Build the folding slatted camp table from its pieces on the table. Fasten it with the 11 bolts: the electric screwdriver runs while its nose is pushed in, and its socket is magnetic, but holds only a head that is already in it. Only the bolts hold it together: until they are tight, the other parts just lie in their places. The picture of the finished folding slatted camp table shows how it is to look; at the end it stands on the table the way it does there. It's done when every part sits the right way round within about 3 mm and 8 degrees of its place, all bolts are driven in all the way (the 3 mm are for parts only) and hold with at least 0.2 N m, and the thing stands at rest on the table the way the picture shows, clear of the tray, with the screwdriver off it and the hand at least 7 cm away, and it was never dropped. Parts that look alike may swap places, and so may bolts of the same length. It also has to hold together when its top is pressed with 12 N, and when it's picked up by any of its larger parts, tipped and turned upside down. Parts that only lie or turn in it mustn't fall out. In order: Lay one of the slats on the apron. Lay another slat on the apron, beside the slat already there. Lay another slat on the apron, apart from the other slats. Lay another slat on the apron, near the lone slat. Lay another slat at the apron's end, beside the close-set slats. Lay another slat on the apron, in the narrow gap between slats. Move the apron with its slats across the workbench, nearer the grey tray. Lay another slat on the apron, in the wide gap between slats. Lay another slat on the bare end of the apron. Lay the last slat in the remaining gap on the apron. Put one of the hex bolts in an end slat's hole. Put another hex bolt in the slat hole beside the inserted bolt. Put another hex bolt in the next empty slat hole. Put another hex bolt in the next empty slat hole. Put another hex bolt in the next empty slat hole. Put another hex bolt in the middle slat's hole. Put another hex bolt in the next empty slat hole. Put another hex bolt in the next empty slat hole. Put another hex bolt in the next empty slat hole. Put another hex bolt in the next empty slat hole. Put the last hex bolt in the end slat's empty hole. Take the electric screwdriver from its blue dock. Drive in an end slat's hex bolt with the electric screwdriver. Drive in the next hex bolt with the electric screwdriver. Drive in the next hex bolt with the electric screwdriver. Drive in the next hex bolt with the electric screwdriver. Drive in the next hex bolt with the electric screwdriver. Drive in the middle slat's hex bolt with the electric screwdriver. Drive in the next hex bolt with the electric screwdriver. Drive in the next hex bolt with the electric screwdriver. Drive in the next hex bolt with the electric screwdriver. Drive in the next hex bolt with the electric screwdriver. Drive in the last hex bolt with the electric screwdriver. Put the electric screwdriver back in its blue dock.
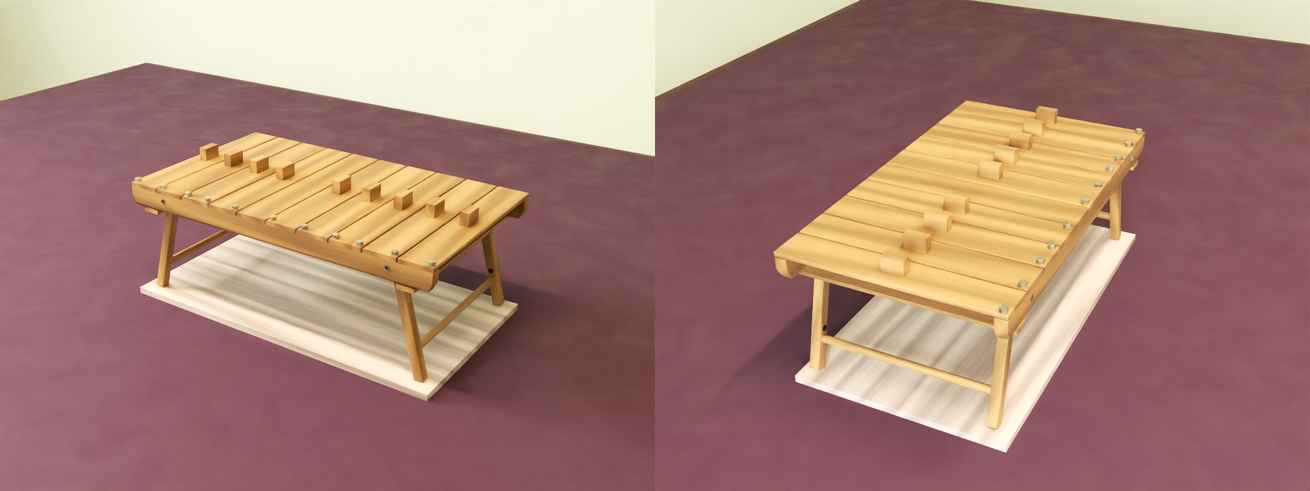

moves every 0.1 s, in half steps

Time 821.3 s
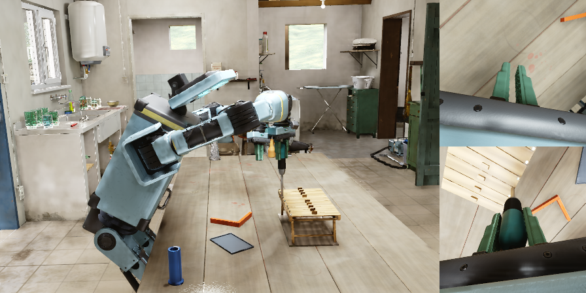C512 R558597654501600499424500435031e517547589 L542618733500594466423478440010e486568805

R499512502
R499512502
R499512502
R499512502
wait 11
R499508502
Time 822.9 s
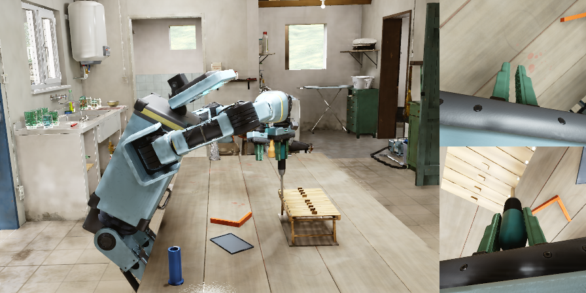C512 R558598654501600499424500435031e517547589 L542618733500594466423478440010e486568805

R500500500
R500494496
R501498489508500502500
R501502480515500501500
R500502473520500501500
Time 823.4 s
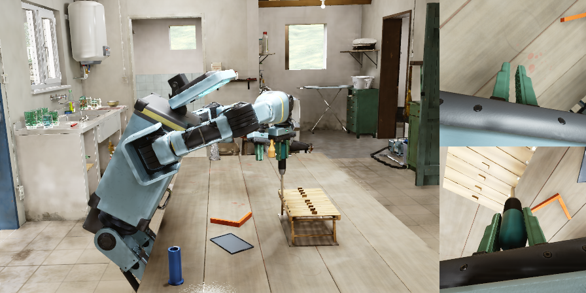C512 R558597652500600505424503435031e516548584 L542618733500594466423478440010e486568805

R500504467524500501500
R501506465526500501500
R501508465526500501500
R500510467526500501500
R501512470524500501500
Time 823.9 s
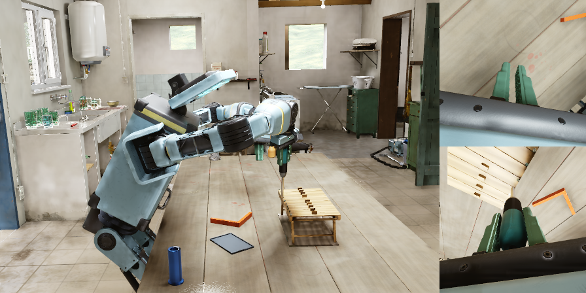C512 R558599642501595531424521438031e511556566 L542618733500594466423478440010e486568805

R501512474521500501500
R501510479517500502500
R500508487511500501500
R500504496506500501500
R500500500
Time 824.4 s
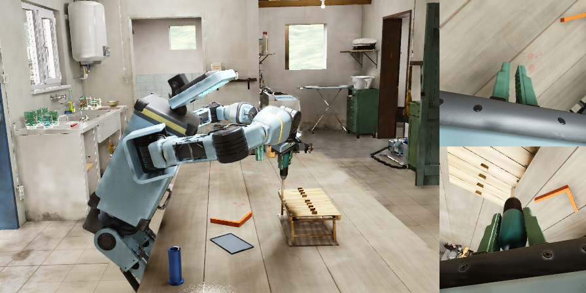C512 R558600637500590543424528441031e506562558 L542618733500594466423478440010e486568805

R499496502
R499492502
R499488502500500500500
R500484504497500501500
R500484509491500500500
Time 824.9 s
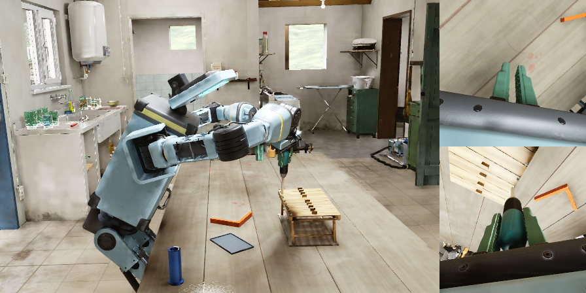C512 R558598638500591541424526441031e507561559 L542618733500594466423478440010e486568805

R498484517480500499500
R498484523471500500500
R498486528470500499500
R499488530470500499500
R500490529470500499500
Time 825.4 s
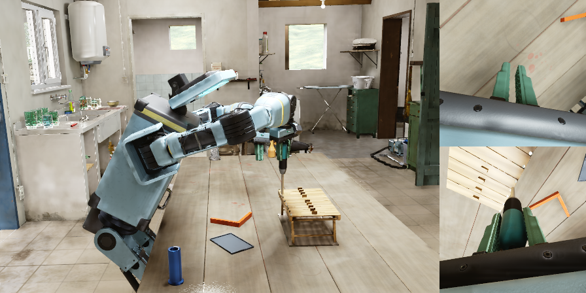C512 R558594645500599515424510436031e513552573 L542618733500594466423478440010e486568805

R498494528471500500500
R496496522478500500500
R497498516485500499500
R499498506492500498500
hold
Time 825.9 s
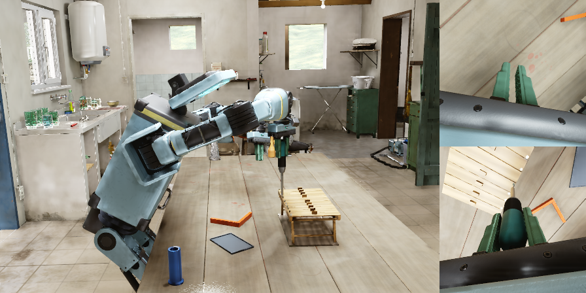C512 R557594649501600499424499435031e516547585 L542618733500594466423478440010e486568805

hold
hold
hold
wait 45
R500498496
R503498490e496494494
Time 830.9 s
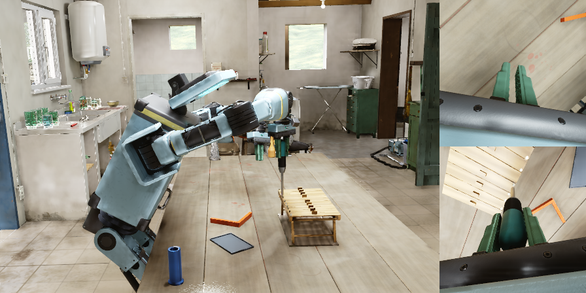C512 R557594649501600499424500435031e516547585 L542618733500594466423478440010e486568805

R503500490
R501502494499500502500
R500506496
R501504498
R500502500
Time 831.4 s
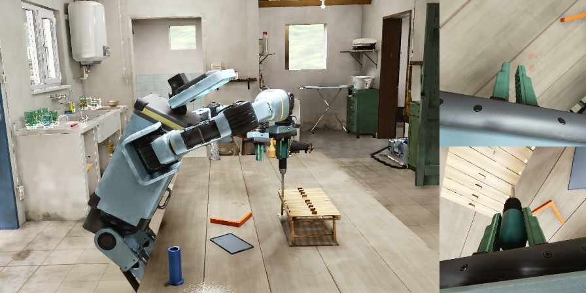C512 R558595647500600498424499435031e515547584 L543618733500594466423478440010e486568805

R500502500
R500502500
R500504500
hold
R501506498
hold
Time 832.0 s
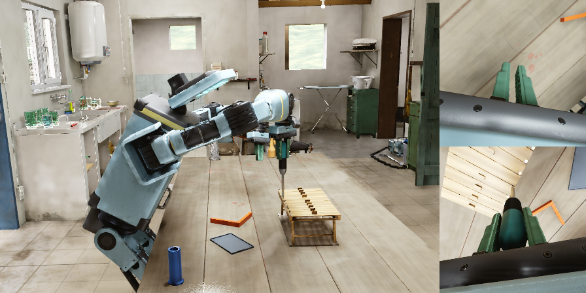C512 R558595647500600498424499435031e515547584 L542618733500594466423478440010e486568805

R501506498
R499508497
R499510497
R501510498502500501500
R501510498
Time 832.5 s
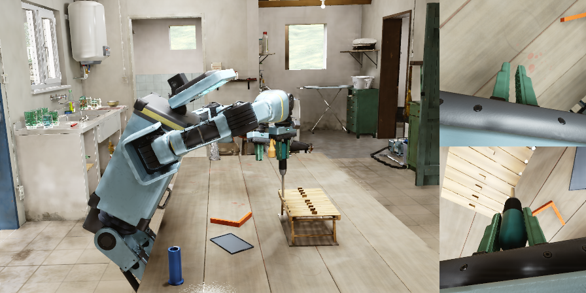C512 R558596647500600499424500435031e515547583 L542618733500594466423478440010e486568805

hold
R501510498
R498510499
hold
R497510501
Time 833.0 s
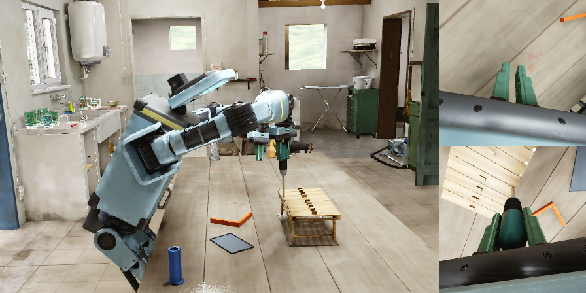C512 R558596646501600498424500435031e515547583 L542618733500594466423478440010e486568805

hold
R501512498
hold
hold
hold
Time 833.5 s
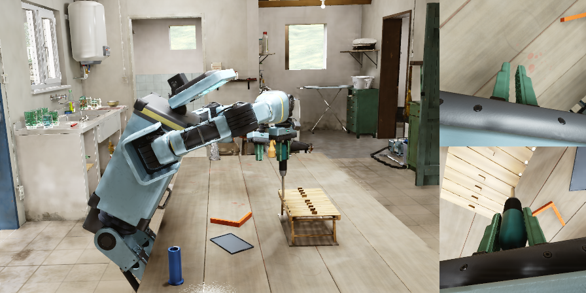C512 R558597647500600499424500435031e515548583 L542618733500594466423478440010e486568805

hold
hold
hold
hold
hold
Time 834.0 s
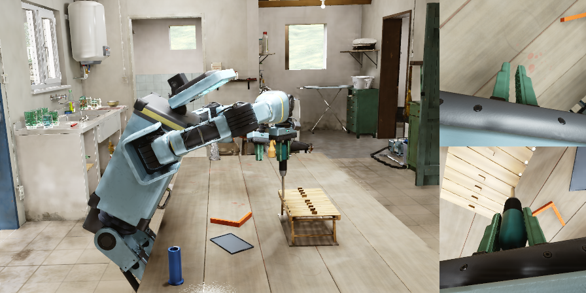C512 R558597647500600499424500435031e515548583 L542618733500594466423478440010e486568805

hold
R500508500
R500510500
hold
R500510500
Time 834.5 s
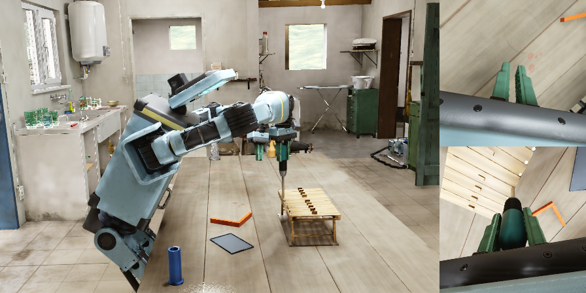C512 R558597647500600499424500435031e515548583 L542618733500594466423478440010e486568805

hold
R501508503
hold
hold
R500510500
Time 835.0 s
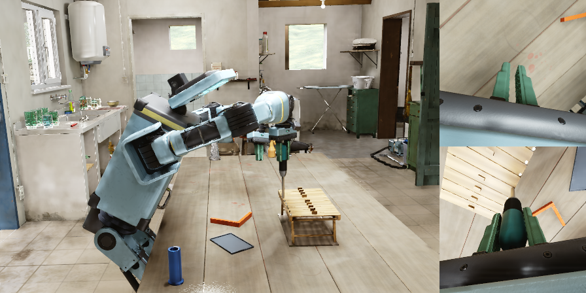C512 R558597647500600498424499435031e516548583 L542618733500594466423478440010e486568805

hold
hold
hold
R499510502
hold
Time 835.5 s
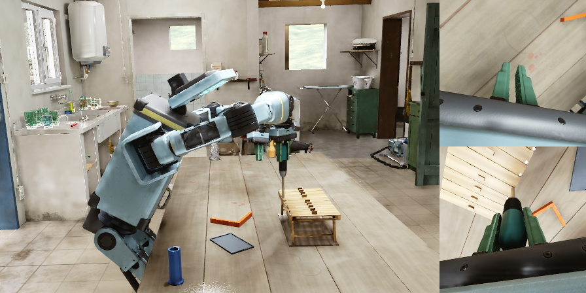C512 R558597647500600499424499435031e516548583 L542618733500594466423478440010e486568805

hold
hold
hold
hold
R502510501
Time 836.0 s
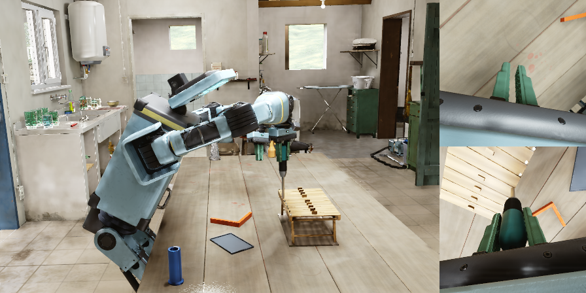C512 R558597647501600499424499435031e516548583 L542618733500594466423478440010e486568805

hold
hold
hold
hold
hold
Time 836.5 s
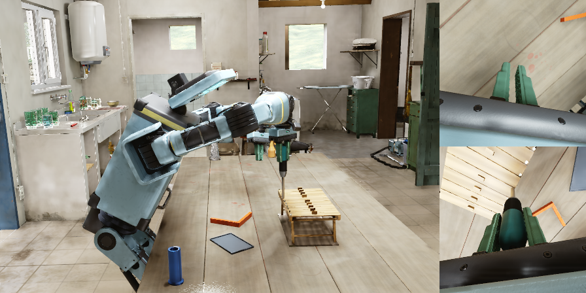C512 R558598647500600499424499435031e516548583 L542618733500594466423478440010e486568805

hold
R499508502
R499504502
R499502502
R501506503
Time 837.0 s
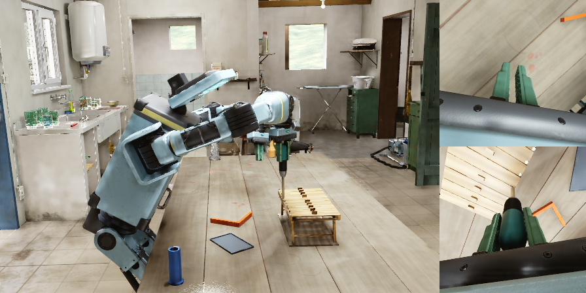C512 R558597647500600498424499434031e516548583 L542618733500594466423478440010e486568805

R501510503
R499510502
R499510502
R499512502
hold
hold
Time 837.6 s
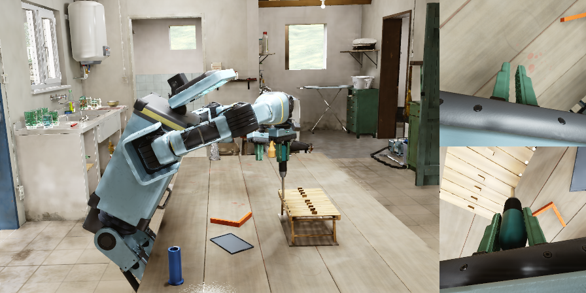C512 R558598647501600498424499435031e516548583 L542618733500594466423478440010e486568805

hold
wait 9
R500508500
R498500499
R498494495504500502500
R499498488508500502500
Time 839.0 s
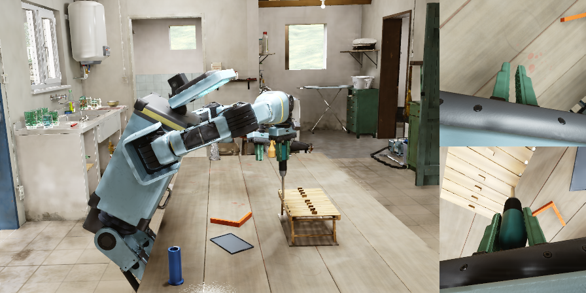C512 R558597646501600500424501435031e515548582 L542618733500594466423478440010e486568805

R499502479516500503500
R499502470521500501500
R499504466526500501500
R499506464528500502500
R500508467525500503500
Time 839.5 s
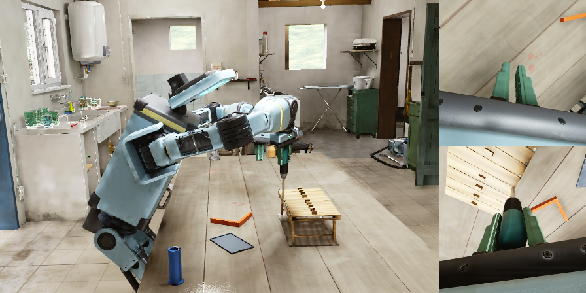C512 R558598637501597523424516437031e510554566 L542618733500594466423478440010e486568805

R502510468525500503500
R501512470523498502500
R500512473521500501500
R498510481517500502500
R499508488510500503500
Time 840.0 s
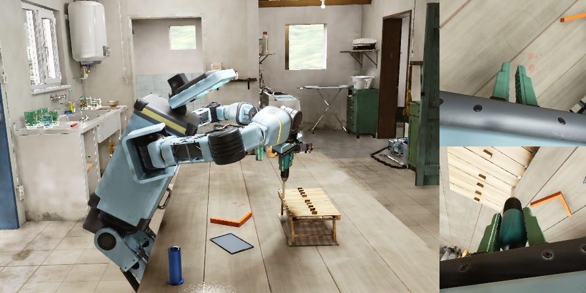C512 R558600630500591542424528441031e504563554 L542618733500594466423478440010e486568805

R498504495505498503500
R498500499
R497496501
R496490503
R498486504499500502500
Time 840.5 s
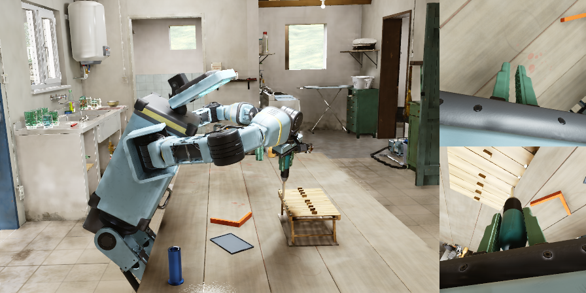C512 R557599630500590543424528441031e503563553 L543618733500594466423478440010e486568805

R497484505495500502500
R500482509487500498500
R498482517479500499500e517462535
R496484522471500500500
R498486523470500499500
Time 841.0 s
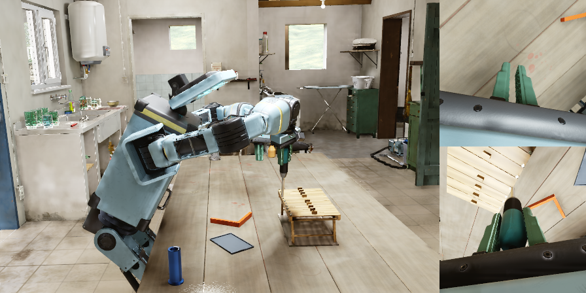C512 R557595634500597525424516437031e507556561 L542618733500594466423478440010e486569805

R499488521470500499500
R499492521469500500500
R499494521473500500500
R498496517479500499500
R499498511486500498500
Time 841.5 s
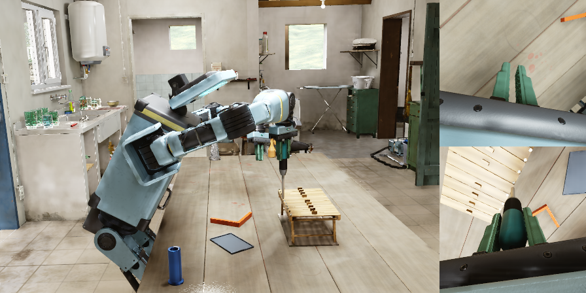C512 R557594639500600500424500435031e512548575 L542618733500594466423478440010e486569805

hold
hold
hold
hold
hold
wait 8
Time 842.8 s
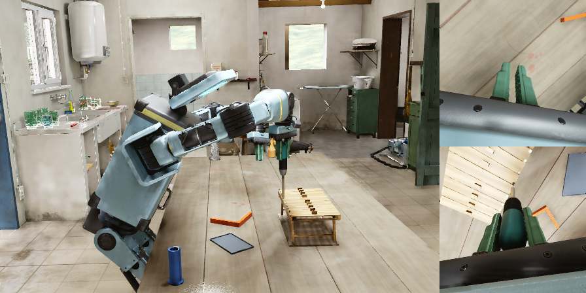C512 R557594639500600499424500435031e513547577 L542618733500594466423478440010e486569805

hold
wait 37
R503498493499500502500
R505500485
R506504483
R506504487
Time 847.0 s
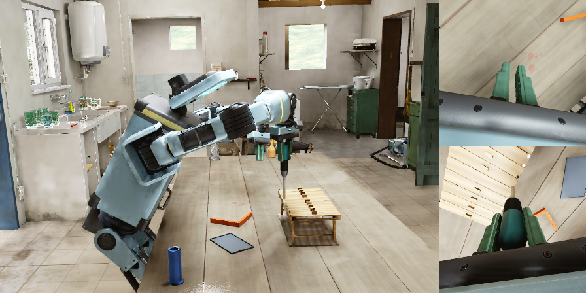C512 R558595636499600499424499435031e512548576 L542618733500594466423478440010e486569805

R503504493
R501504498
R500504500
R500504500
hold
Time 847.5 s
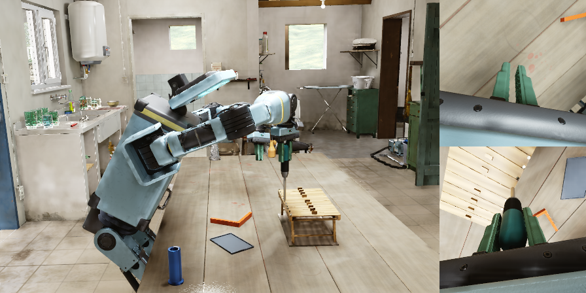C512 R558595636499600499424499435031e512549575 L542618733500594466423478440010e486569805

R500506500
hold
R499506502
R499506502
R499508502
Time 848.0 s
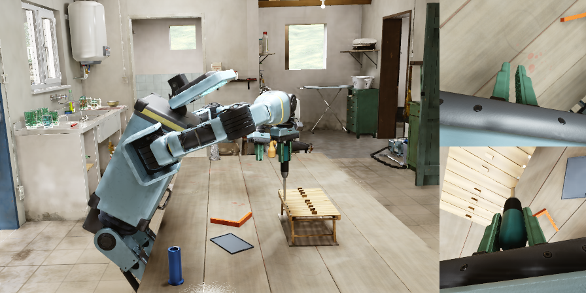C512 R558595636500600499424499435031e512549575 L542618733500594466423478440010e486569805

R500510500
R500510500
R500510500
R501510498
R500510500
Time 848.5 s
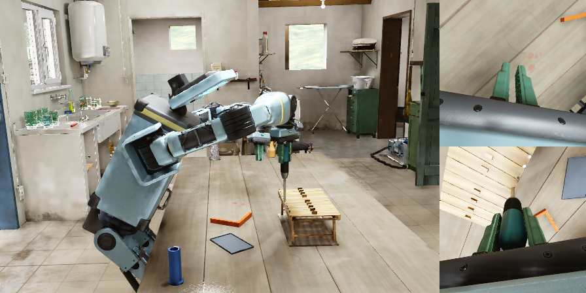C512 R558596636500600499424499435031e513549575 L542618733500594466423478440010e486569805

hold
hold
R500508500
hold
hold
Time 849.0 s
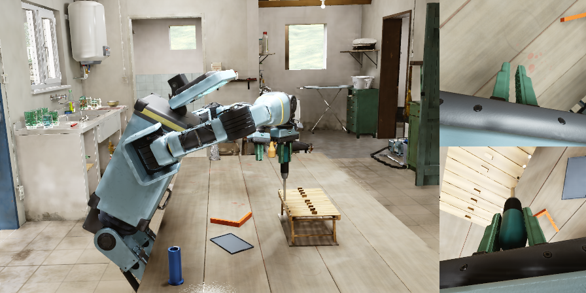C512 R558596637500600499424499435031e513549575 L542618733500594466423478440010e486569805

hold
R500510500
hold
R500508500
hold
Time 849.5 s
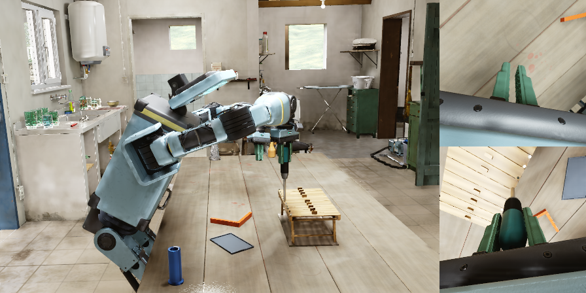C512 R558597637500600499424499435031e513549575 L542618733500594466423478440010e486569805

hold
hold
hold
hold
hold
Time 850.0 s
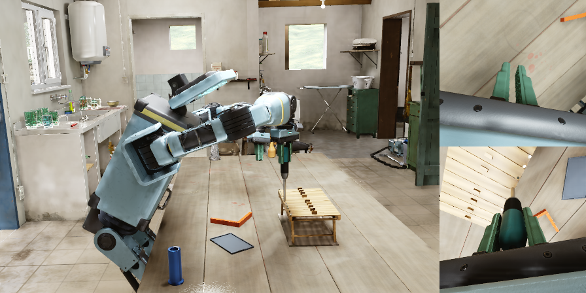C512 R558597637500600499424499435031e513549575 L542618733500594466423478440010e486569805

R498510499
R499512497
hold
hold
hold
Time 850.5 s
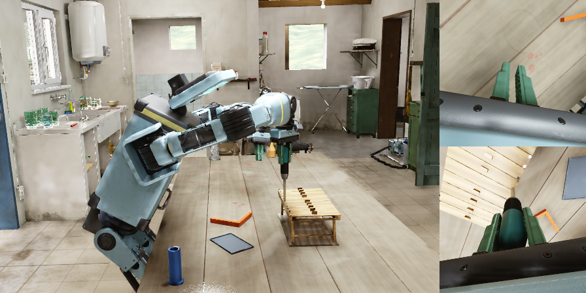C512 R558597636500600499424499435031e513550575 L542618733500594466423478440010e486569805

hold
hold
hold
hold
hold
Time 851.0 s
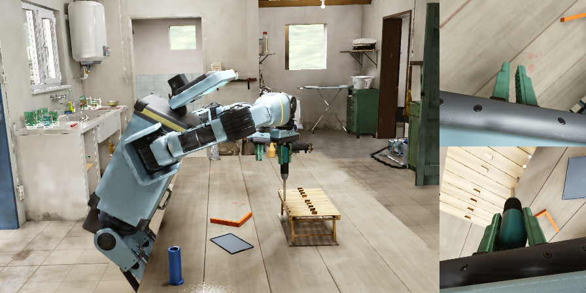C512 R558597636500600499424499435031e513550575 L542618733500594466423478440010e486569805

hold
R501510498
hold
hold
hold
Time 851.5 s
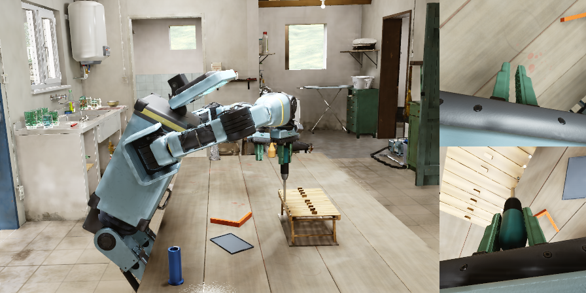C512 R558597636500600499424499435031e513550575 L542618733500594466423478440010e486569805

hold
hold
R500510500
R498510499
hold
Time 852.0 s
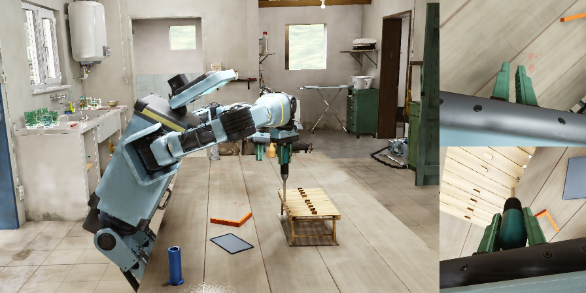C512 R558598636500600499424500435031e513550575 L542618733500594466423478440010e486569805

hold
R501510498
hold
hold
hold
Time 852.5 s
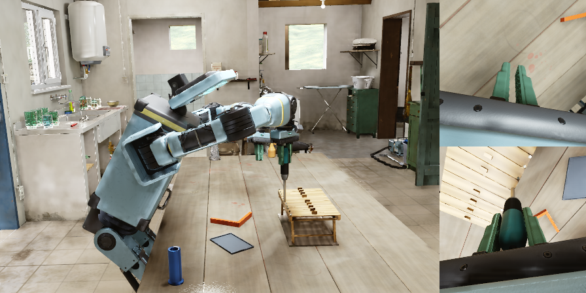C512 R558598636500600500424499435031e513550574 L542618733500594466423478440010e486569805

R498506499
R498502499
hold
R501508498
R501512498
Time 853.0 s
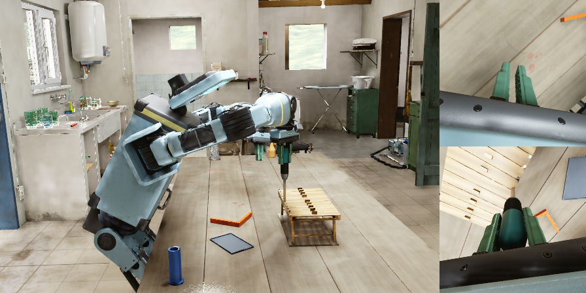C512 R558597636500600500425500434031e513550574 L542618733500594466423478440010e486569805

R500512500
R498512499
R498512499
hold
R501512498
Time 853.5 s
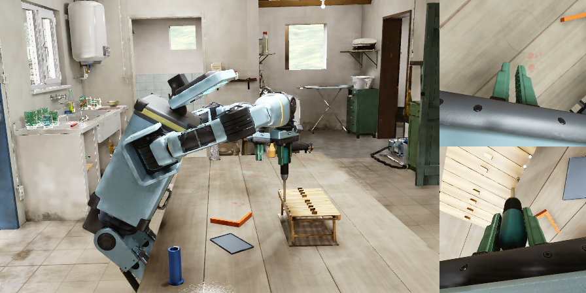C512 R558598636500600499424500435031e513550574 L542618733500594466423478440010e486569805

hold
hold
hold
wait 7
R499504502
R499496502
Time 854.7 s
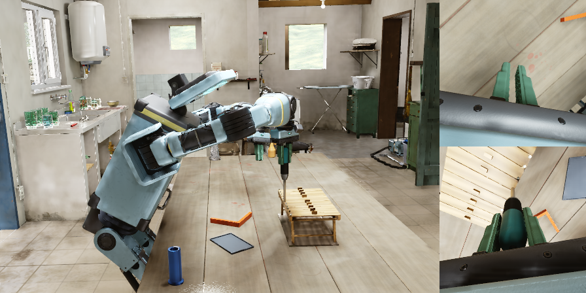C512 R558598636500600499424500435031e513550575 L542618733500594466423478440010e486569805

R498496495504500500500
R498500486511500501500
R499502475520500501500
R500504469523500502500
R500506467526500501500
